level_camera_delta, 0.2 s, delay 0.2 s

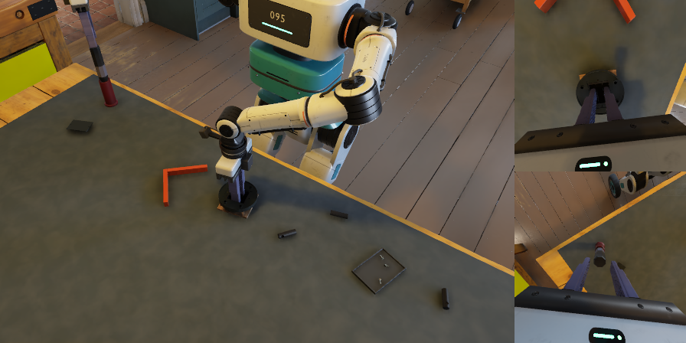R -529 676 1238, 0 100 0, 30 0 -95, 50. L -54 896 771, 3 100 -1, 37 0 93, 19. Base. Camera 930, 0 72 69, 100 0 0

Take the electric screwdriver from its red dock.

R500534500500484500500 L516457490500490500500 B500500500
